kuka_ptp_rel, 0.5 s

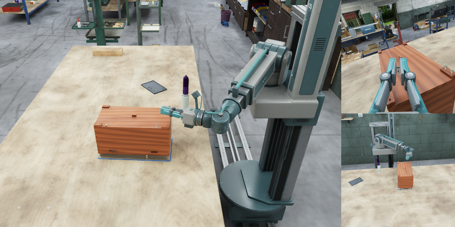R joints -55 78 26 26 -94 -76 -67, 549 328 233, 94 -35 2, -34 -92 -19, 6. Torso joints 605. Base. Camera 527 1374 899, 0 -84 -55, -100 0 0

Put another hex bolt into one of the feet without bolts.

PTP_REL {A1 -1.17, A2 -2.98, A3 6.1, A4 6.1, A5 -3.52, A6 0.25, A7 -2.28}
GRIP(5.2)
